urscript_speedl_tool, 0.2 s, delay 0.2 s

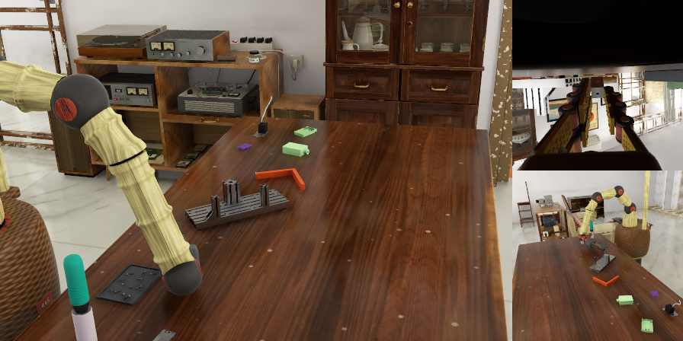R -242 778 1370, -21 26 94, -98 0 -21, 17. Base. Camera 809, -2 39 92, 100 4 0

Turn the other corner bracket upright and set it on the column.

speedl(in_tool([0.009, -0.001, 0.002, 0.00, 0.00, 0.00]), a=5)
rq_move(235)
set_base([0.000, 0.000, 0.00])
